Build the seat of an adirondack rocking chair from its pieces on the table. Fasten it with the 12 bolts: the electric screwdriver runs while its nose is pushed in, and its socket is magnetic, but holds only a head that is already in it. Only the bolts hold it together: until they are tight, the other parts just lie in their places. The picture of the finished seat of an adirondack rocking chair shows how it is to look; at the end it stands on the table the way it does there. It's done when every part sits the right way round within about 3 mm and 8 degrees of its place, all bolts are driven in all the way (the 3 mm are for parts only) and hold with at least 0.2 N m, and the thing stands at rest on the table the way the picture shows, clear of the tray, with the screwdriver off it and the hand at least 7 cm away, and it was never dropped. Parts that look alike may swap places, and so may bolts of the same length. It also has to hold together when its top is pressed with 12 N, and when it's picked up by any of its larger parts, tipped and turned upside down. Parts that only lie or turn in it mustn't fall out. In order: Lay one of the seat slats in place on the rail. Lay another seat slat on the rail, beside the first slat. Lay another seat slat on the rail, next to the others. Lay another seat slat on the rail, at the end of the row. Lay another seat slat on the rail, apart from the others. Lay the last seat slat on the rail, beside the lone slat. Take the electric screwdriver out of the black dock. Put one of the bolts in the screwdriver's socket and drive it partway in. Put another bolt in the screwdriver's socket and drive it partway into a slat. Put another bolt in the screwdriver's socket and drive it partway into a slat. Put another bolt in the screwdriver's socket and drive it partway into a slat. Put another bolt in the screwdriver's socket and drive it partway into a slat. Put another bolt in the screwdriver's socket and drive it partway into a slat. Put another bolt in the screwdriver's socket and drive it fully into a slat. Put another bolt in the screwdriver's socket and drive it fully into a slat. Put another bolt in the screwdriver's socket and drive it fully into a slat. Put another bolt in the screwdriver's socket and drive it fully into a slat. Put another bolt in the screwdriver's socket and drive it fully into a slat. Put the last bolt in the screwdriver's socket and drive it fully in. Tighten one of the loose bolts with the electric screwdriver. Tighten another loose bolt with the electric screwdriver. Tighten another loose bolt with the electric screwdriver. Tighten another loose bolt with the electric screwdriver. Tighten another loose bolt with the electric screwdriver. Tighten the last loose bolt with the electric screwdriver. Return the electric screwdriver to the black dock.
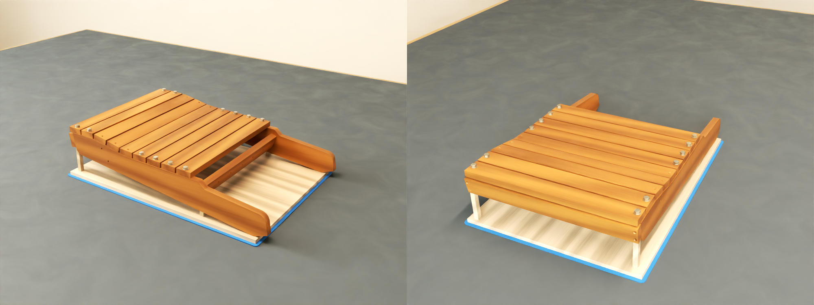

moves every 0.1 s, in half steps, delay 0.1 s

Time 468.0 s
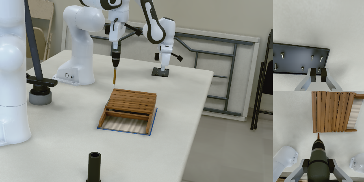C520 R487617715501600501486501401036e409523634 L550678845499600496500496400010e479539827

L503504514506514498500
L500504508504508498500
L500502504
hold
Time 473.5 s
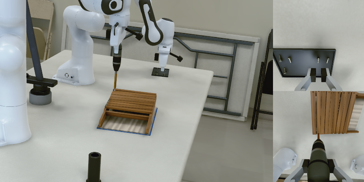C520 R488622714501600501486501401036e411524634 L550679848501600500490500401010e480540828

hold
hold
hold
hold
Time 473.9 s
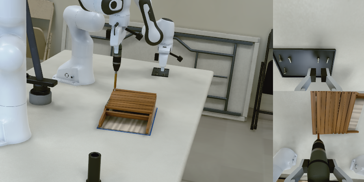C520 R488622714501600501486501401036e411524634 L550679848501600500490500401010e480540828

hold
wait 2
R500498500
R500494500
R498492500
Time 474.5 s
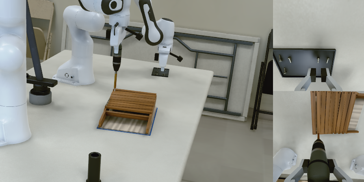C520 R488622714500600501486501401036e411524634 L550679848501600500490500401010e480540828

R496492500
R496498500
R496502500
R498504500
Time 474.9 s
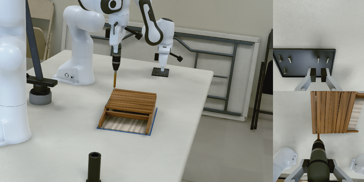C520 R487621714501600501486501401036e410524634 L550679848501600500490500401010e480540828

R500502500
R500502500
hold
hold
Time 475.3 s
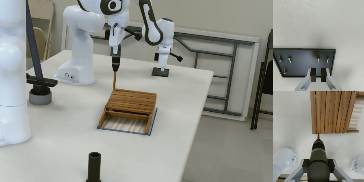C520 R487622714501600501486501401036e411524634 L550679848501600500490500401010e480540828

hold
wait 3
R500500500
R498502500
R498504502
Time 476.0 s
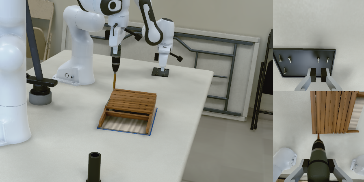C520 R487622714501600501486501401036e411524634 L550679848501600500490500401010e480540828

R500504502
R500504500
R500502500
hold
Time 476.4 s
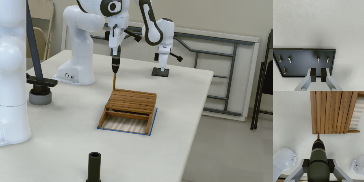C520 R487624715501600501486501401036e411524635 L550679848501600500490500401010e480540828

R500500500
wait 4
R500500502
hold
R500500504
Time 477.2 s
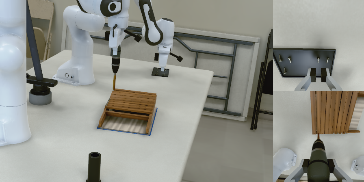C520 R487624715501600501486501401036e412524635 L550679848501600500490500401010e480540828

R500500504
R500500504
hold
hold
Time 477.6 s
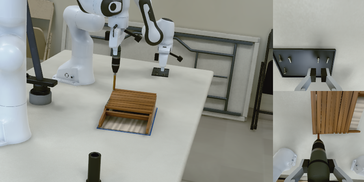C520 R487624715500600500486500401036e412524635 L550679848501600500490500401010e480540828

R500498498
hold
hold
hold
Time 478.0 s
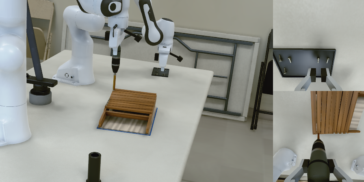C520 R487624715501600500486501401036e412524635 L550679848501600500490500401010e480540828

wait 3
R500500500
R500502500
R500504498
R500508498
R500510498
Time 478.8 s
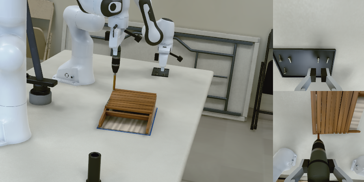C520 R487624715500600501486501401036e412524635 L550679848501600500490500401010e480540828

hold
hold
hold
hold
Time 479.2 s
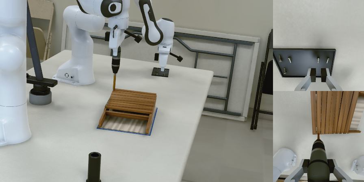C520 R487624715500600501486501401036e412524635 L550679848501600500490500401010e480540828

hold
hold
hold
hold
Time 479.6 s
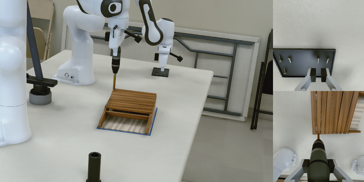C520 R487624715500600501486501401036e412524635 L550679848501600500490500401010e480540828

hold
hold
hold
hold
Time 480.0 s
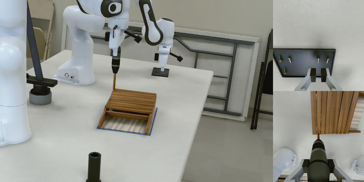C520 R487625715500600501486501401036e412524635 L550679848501600500490500401010e480540828

hold
hold
hold
hold
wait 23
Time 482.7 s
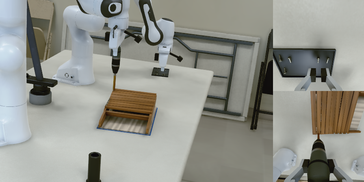C520 R487625715500600501486501401036e412524635 L550679848501600500490500401010e480540828

hold
hold
hold
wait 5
L500502500
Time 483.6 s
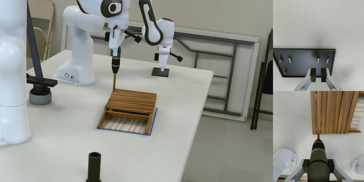C520 R487625715500600501486501401036e412524635 L550679848501600500490500401010e480540828

L500508500
L500516500
L498520498
L498520498
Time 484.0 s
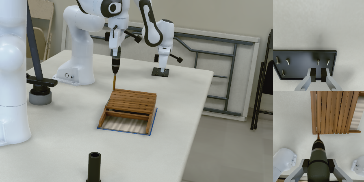C520 R487625715500600501486501401036e412524635 L550682848500600500490500401010e481541829

L500516500
L500512502
L502506502
L502504502
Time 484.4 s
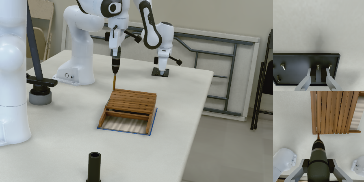C520 R487625715500600501486501401036e412524635 L550685848501600500490500401010e483543830

hold
hold
L500500500500500500490
hold
hold
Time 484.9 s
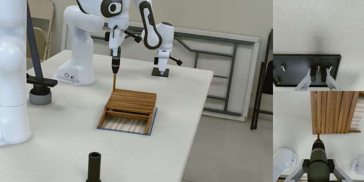C520 R487625715500600501486501401036e412524635 L550685848501600500490500401010e484544830

hold
hold
hold
hold
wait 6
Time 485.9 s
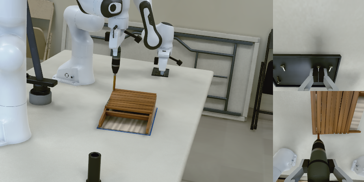C520 R487625715500600501486501401036e412524635 L550685848501600500490500401001e484544830

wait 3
L500490498
L500476496498498500500
L497466482494480504500
L490464464488458509500
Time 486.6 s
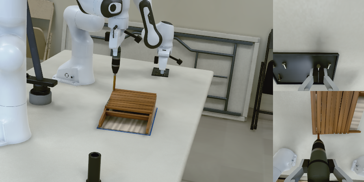C520 R487625715500600501486501401036e412524635 L550683847501600500490500400001e482542830

L487472443483438515500
L486480433479424521500
L486486423479418527500
L488486421481418529500
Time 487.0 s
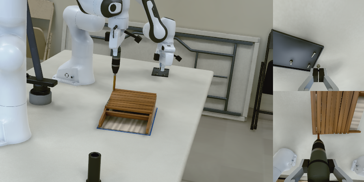C520 R487625715500600501486501401036e412524635 L547677836494599486535489407001e478538825

L486486421484420533500
L486482423486420539500
L484482423488422543500
L484484421488426545500
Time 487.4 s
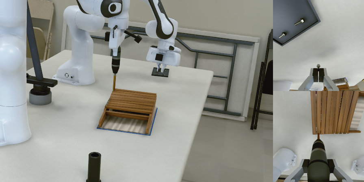C520 R487625715500600501486501401036e412524635 L544673819485593467585496447001e478535820

L484484423491428549500
L486482423493430554500
L486482425495432556500
L486482423495434558500
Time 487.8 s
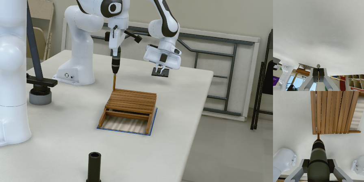C520 R487625715500600501486501401036e412524635 L541670802475583450596529500001e479535816

L486480423497436562500
L486480423497440566500
L488482425500444570500
L488482425502446572500
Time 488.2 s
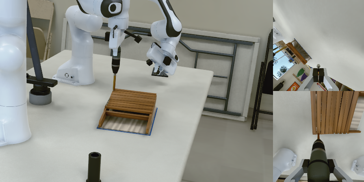C520 R487625715500600501486501401036e412524635 L538666785468569435562567540001e481535813

R500494500 L486480425504450574500
R502480502 L484480425504454576500
R521466511 L486482425504460578500
R543454522 L488484425506464580500
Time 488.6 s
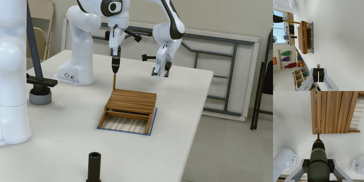C520 R487623715500600501486501401036e412524635 L535661769462551423498583555001e485537811

R566456533 L486486423506468584500
R582458540 L484484423506470584500
R592460541 L484484427508476584500e526522499
R594460541 L486482431508480582500
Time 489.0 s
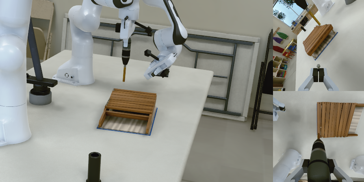C520 R500614721500600500487500401036e422527637 L531658752458530414437559551001e490540809

R590462543 L487486439508486572500
R586464544 L489490450505492556500
R572468538 L494494468502496538500
R556474529 L497496480501496526500
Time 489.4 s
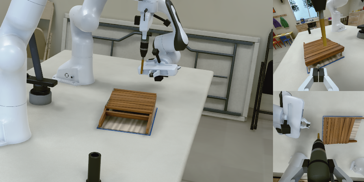C520 R520606730500600500487500401036e438537643 L529654738456512411412514545001e495544808

R535488520 L497498488501498516500
R519504511 L498498492501500510500
R506510504
R502506502
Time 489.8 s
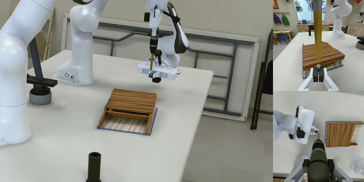C520 R528604735500600500486500401036e445544648 L528654735456506410410500544001e497546808

hold
L500500500
hold
R500498500
hold
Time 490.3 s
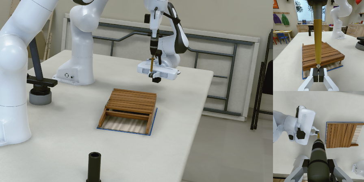C520 R528605735501600501487501401036e446544648 L528654735456506410410500544001e497546808

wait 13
L500500500500500500509
L500498498
L498494498
L498492498500500500509
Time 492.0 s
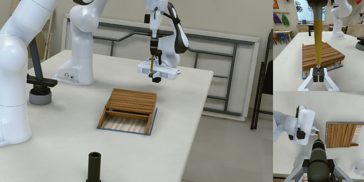C520 R529605735500600501487501401036e446544648 L528653735456506410410500544002e497546807

L500494500
L500494500
L500494500
L500492500
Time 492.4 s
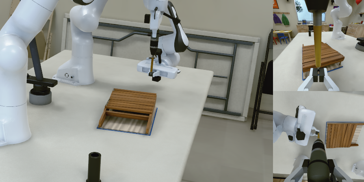C520 R528605735500600501487501401036e446544648 L528652735456507410410500544002e496545807

L500490500
L500488498
L500486498500500500509
hold
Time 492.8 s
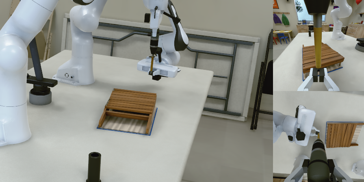C520 R528604735500600501487501401036e445544648 L528650735456507410410500544002e495543807

L500494500
L500498500
L500504500
L500506500
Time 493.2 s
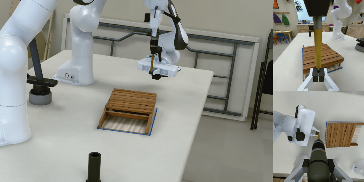C520 R529604735500600501487501401036e446544648 L528650735457507410410500544002e494543806

hold
hold
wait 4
L500496500
L500494500
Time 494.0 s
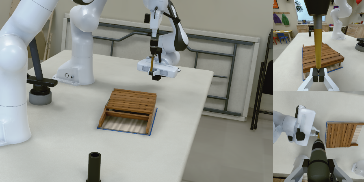C520 R528605735500600501487501401036e445544648 L528651735457507410410500544002e495544807

L500492500
L500490500
hold
hold
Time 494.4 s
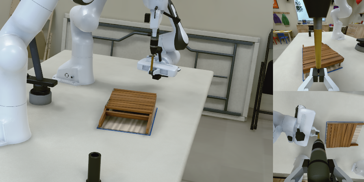C520 R529604735500600501487501401036e445544648 L528650735457507410410500544003e494543806

L500500500
L500504498
L500504498
hold
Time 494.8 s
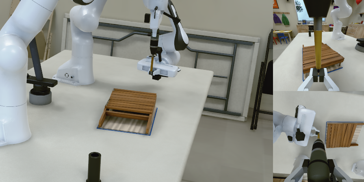C520 R528605735500600501487501401036e445544648 L528650734456507410410500544002e495543806

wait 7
L500500500500500500514
L500500500500500500512
hold
hold
hold
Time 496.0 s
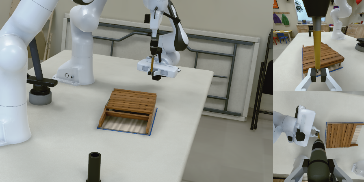C520 R529605735501600500486500401036e445544648 L528650734456507410410500544014e495543807

hold
hold
hold
hold
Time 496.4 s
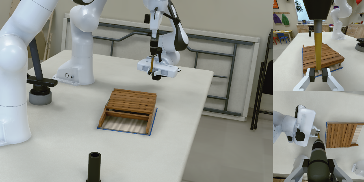C520 R528605735500600501487501401036e446544648 L528650734456507410410500544014e495543807

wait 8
R496496492 L502500508
R489496483 L507500520500500500496
R473498477 L516502541499500490500
R453506474 L521506559497502476500
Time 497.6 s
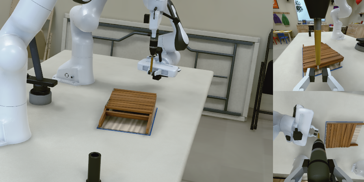C520 R527605733501600501487501401036e444542646 L529650736457507410410500544014e495543807

R431512474 L520510571493506450500
R415518474 L510518574492512426500
R407518475 L506522576491518412500
R408518473 L502522576491522412500
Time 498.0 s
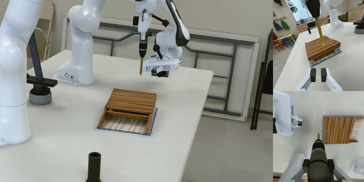C520 R513608728501600501486501401036e433533641 L532653751457518412418533547010e492542810

R412518473 L504522576492526414500
R421518474 L506522578494530416500
R435514481 L506522578494536418500e473484511
R453512488 L504520580496540418500
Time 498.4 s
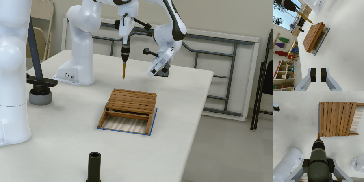C520 R495613722501600501486501401036e417526636 L533658768460540418466577554010e486538812

R474512493 L502520580496544420500
R490512499 L506518580498548424500
R496510500 L506522578500552428500
R496508500 L506522578500556430500
